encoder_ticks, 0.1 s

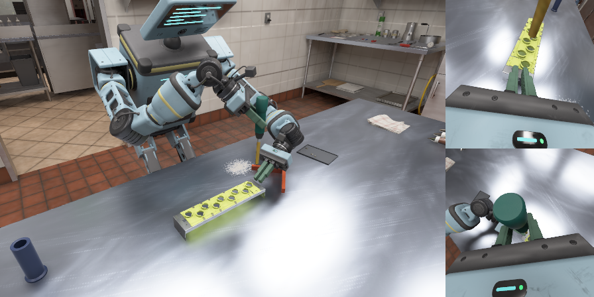R joints 104 12 -44 83 59 -81 4, 659 7 280, 47 56 -69, 76 -64 0, 29. L joints 84 19 -47 64 99 -60 117, 653 23 64, 15 -88 -46, -99 -17 0, 8. Torso joints 352. Base. Camera 1175 -518 601, -70 52 -49, 60 80 0
3228,2181,1550,2996,2718,1123,2096,29,3000,2259,1516,2781,3170,1367,3379,8,352,0,0,2048

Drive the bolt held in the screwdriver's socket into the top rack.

3229,2182,1550,2998,2717,1122,2096,0,3002,2252,1514,2776,3165,1371,3381,9,352,0,0,2048
